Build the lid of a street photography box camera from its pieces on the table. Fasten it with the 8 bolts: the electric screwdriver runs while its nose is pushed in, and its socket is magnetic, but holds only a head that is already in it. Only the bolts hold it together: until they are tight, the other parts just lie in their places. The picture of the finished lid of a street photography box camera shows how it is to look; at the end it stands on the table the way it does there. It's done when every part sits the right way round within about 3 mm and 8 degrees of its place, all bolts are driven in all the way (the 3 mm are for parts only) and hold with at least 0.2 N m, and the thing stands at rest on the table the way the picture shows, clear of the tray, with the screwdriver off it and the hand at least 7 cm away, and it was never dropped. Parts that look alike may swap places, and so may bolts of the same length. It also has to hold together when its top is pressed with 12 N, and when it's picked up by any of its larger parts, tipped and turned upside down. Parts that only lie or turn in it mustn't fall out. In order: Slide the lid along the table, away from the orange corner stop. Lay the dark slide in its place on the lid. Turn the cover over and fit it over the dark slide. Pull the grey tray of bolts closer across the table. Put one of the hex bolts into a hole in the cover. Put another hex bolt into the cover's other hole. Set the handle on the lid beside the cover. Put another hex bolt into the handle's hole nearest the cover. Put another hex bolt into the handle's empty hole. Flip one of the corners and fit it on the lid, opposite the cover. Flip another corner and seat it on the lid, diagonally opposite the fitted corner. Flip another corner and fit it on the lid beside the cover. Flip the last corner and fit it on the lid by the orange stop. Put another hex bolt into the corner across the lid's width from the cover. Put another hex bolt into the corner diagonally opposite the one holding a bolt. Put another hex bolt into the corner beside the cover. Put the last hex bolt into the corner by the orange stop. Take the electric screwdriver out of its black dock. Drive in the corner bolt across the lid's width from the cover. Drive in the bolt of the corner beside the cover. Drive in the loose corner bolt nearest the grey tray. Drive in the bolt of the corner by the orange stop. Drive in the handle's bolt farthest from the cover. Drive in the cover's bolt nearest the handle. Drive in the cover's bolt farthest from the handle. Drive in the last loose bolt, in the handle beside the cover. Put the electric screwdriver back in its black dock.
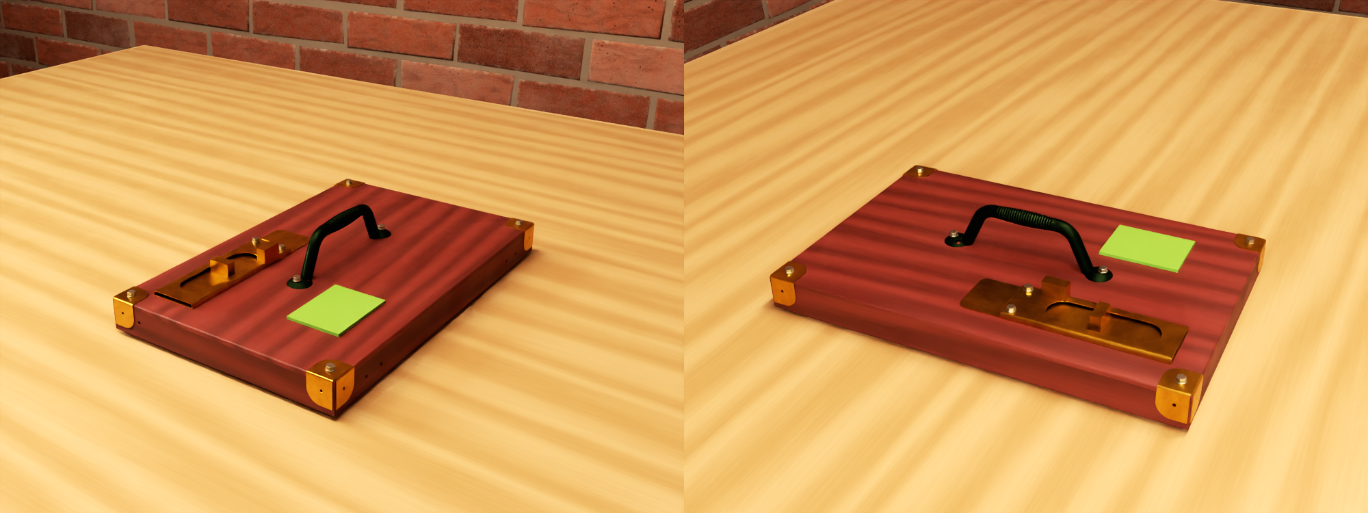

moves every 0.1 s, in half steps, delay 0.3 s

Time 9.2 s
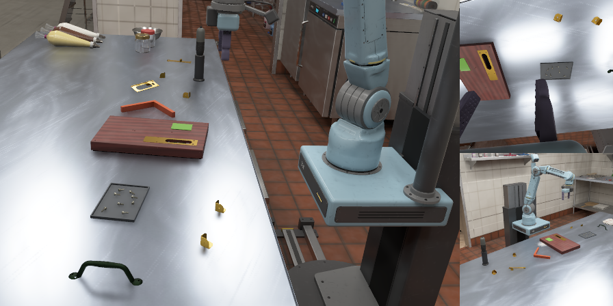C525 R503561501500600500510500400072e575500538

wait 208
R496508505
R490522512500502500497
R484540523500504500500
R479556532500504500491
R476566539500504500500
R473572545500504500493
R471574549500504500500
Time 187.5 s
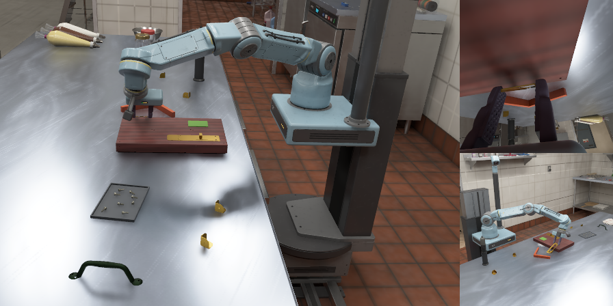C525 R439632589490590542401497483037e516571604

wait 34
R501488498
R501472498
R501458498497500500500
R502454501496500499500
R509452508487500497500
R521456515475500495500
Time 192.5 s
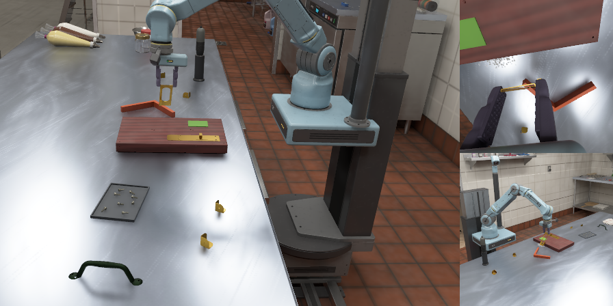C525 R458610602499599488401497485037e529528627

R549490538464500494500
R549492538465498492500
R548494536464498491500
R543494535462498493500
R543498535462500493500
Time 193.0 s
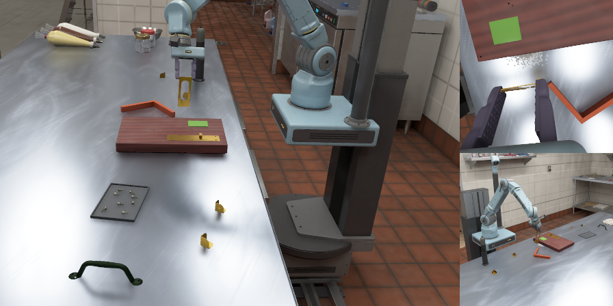C525 R471607612505589455401498486037e534515647

R546502535462500493500
R543506533464498494500
R540510530464498494500
R534520525465498492500
R525530520469498493500
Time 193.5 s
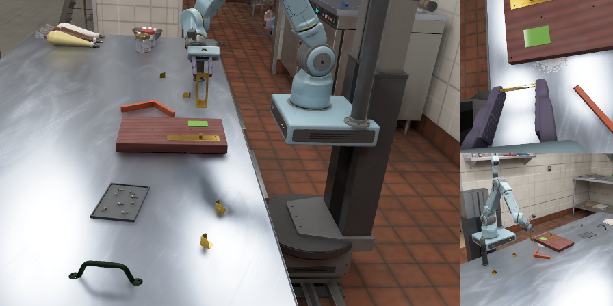C525 R484607622510568427401499485037e534511663

R514540511478500495500
R506544505
R501538506500500500500
R497526513504498501500
R496524530512500502500
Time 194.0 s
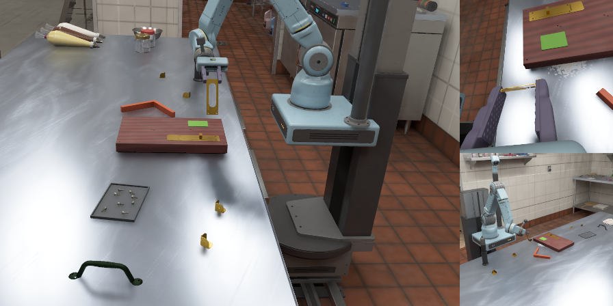C525 R491614627513546412401500485037e524518673

R494530549519500502500
R493538553520500504500
R494544552523500503500
R495550547523500503500
R494556542523500503500
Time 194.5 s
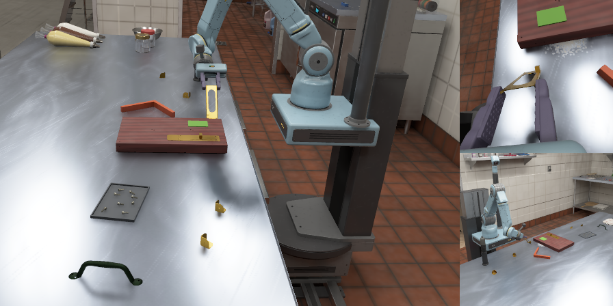C525 R490622635513554417401500484038e519521675

R493554533523500503500
R494550523520500504500
R497542516516500503500
R497532510512500502500
R499518504507500501500
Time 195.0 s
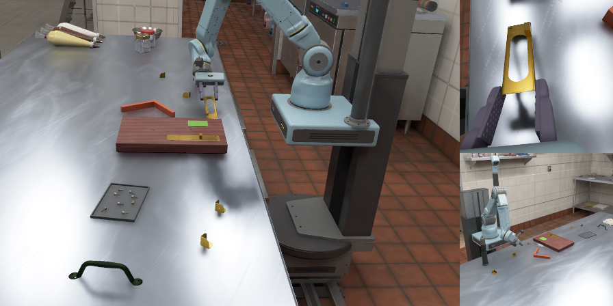C525 R488636646511570429401500484038e515526675

hold
R499500502
hold
hold
hold
hold
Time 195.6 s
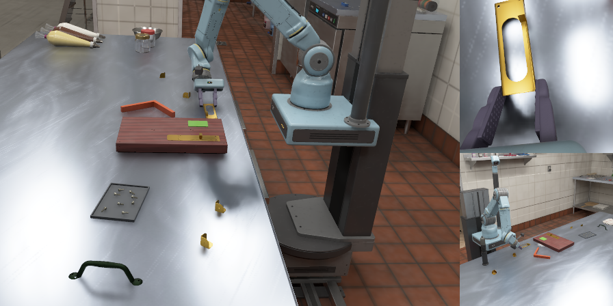C525 R488642648511575434401500484037e512529673

hold
hold
R500500500500500500515
R500500500500500500509
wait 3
R498498499
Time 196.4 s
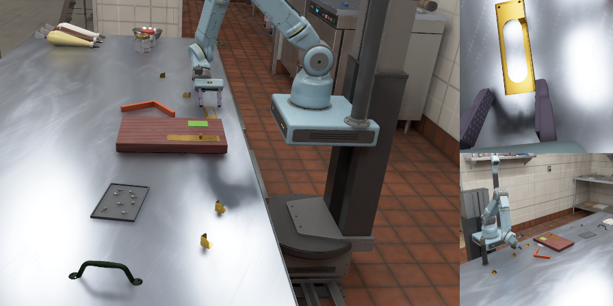C525 R488642648511575434401500484047e512528673

R496498499
R496498499
hold
hold
hold
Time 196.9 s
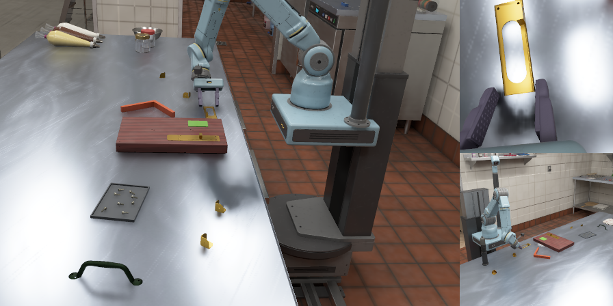C525 R487642648511575434401500484046e512528673

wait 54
R500498500
R501486498
R501472498
R501458498502500501500
R500448497506502502496
R503440487516502503500
R505436475525500505490
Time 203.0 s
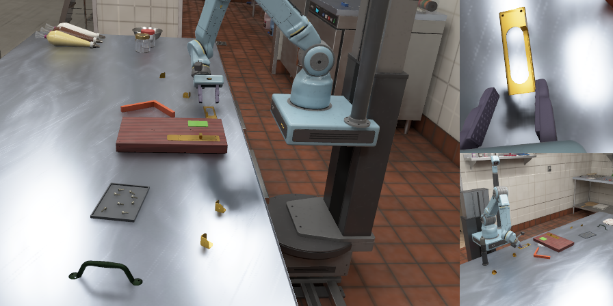C525 R487637648510575434401500484046e514526672

R505448468529500506500
R505464465533502507492
R506476464535502505500
R506486464533502507500
R505500463533502507496
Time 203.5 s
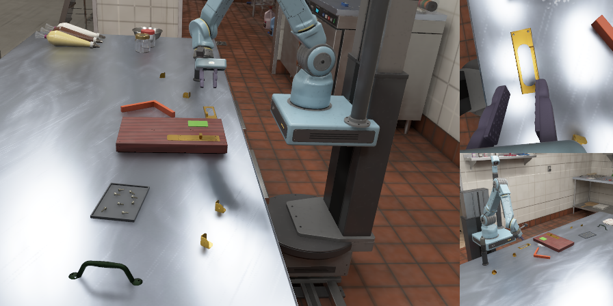C525 R488622642507587450401499485029e531513663

R504510460533502507500
R503526461533502507500
R504540467533500507500
R505554475529500506500
R503562484522502505500
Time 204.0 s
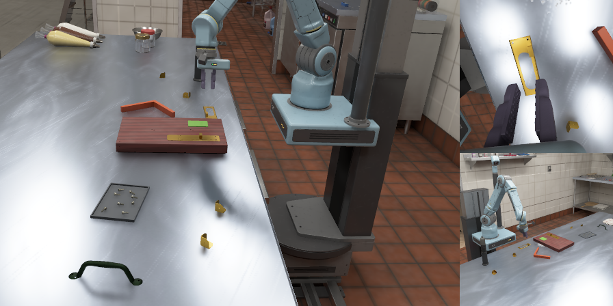C525 R489622632501598480401498487019e542510648

R501552493512502502500
R501536498
R500516503
R500504500
hold
